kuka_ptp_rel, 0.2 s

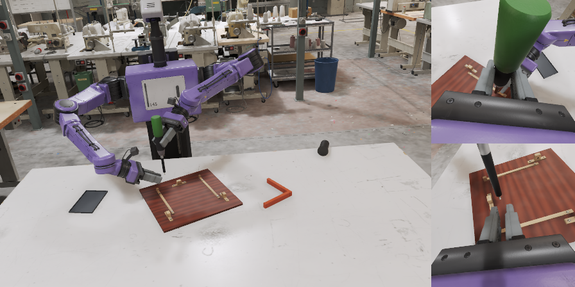R joints 91 41 67 76 1 -66 102, 564 -88 842, -10 85 -52, 99 11 0, 14. L joints 118 31 63 110 48 26 57, 559 -58 992, 57 -66 -49, -76 -65 -1, 31. Torso joints 663. Base. Camera 1825 -63 1562, -89 15 -43, 20 98 -7

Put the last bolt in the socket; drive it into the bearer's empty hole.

R: PTP_REL {A1 4.21, A2 5.14, A3 -3.33, A4 3.79, A5 -2.76, A6 1.65, A7 2.73}
R: GRIP(8.7)
L: PTP_REL {A1 2.35, A2 1.45, A3 -1.69, A4 -0.28, A5 4.35, A6 -1.16, A7 -2.54}
L: GRIP(0.0)
